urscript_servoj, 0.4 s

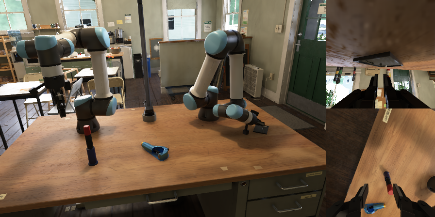R joints -13 -2 95 92 90 53, 553 -398 330, 1 0 -100, -91 -41 -1, 54. L joints -28 27 148 185 149 -102, 332 653 50, -32 80 -50, -93 -38 -1, 12. Camera 1472 -83 659, -92 12 -37, 14 99 -4
servoj([-0.2290, -0.0376, 1.6515, 1.6122, 1.5692, 0.9240]) # right
rq_move(94) # right
servoj([-0.4960, 0.4626, 2.5797, 3.2230, 2.6050, -1.7811]) # left
rq_move(220) # left

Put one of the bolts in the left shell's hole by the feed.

servoj([-0.4951, 0.4786, 2.5790, 3.2407, 2.6120, -1.7824]) # left
